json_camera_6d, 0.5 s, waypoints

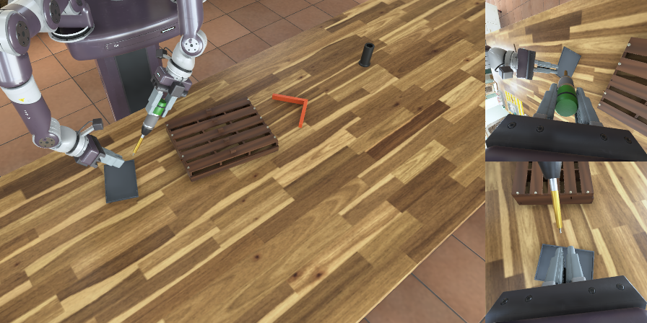R -371 -2 1195, 58 32 75, 52 57 -64, 9. L -245 -147 1149, -53 74 43, 71 10 70, 33. Base. Camera 1022, 1 -63 -77
{"right": {"position": [-0.371, -0.002, 1.195], "rotation": [0.635, -0.756, -0.162, 0.515, 0.570, -0.640], "gripper": 0.009}, "left": {"position": [-0.245, -0.147, 1.149], "rotation": [-0.472, -0.671, 0.573, 0.708, 0.099, 0.699], "gripper": 0.033}, "base": [0.000, 0.000, 0.000]}

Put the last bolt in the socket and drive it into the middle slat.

{"right": {"position": [-0.268, -0.010, 1.205], "rotation": [0.479, -0.877, -0.047, 0.669, 0.399, -0.627], "gripper": 0.009}, "left": {"position": [-0.224, -0.143, 1.120], "rotation": [-0.462, -0.801, 0.380, 0.846, -0.270, 0.460], "gripper": 0.000}, "base": [0.000, 0.000, 0.000]}
